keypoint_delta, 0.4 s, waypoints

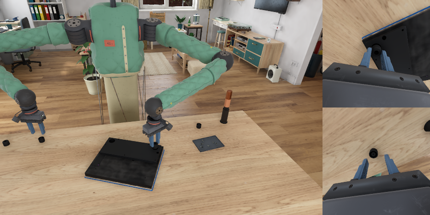R -663 694 899, 0 100 0, -100 0 7, 47. L -25 685 805, 1 100 -1, -75 0 -66, 28. Base. Camera 758, 1 51 86, 100 -1 0

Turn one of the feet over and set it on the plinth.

R500500500 L496503504516500498501500486 B500500500
